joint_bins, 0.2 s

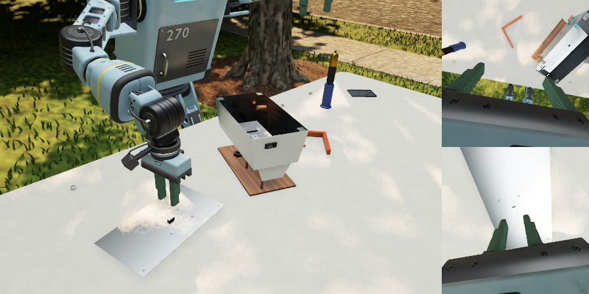R joints 98 45 -93 56 89 -75 89, 591 -438 97, 0 0 -100, -98 -22 0, 30. L joints 123 29 -71 84 99 -116 59, 508 169 443, -1 -1 -100, 0 -100 1, 110. Torso joints 459. Base. Camera 1162 -786 620, -64 58 -51, 66 75 1

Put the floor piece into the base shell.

123 124 129 122 127 132 126 69 128 128 128 128 128 128 128 255 128 128 128 128
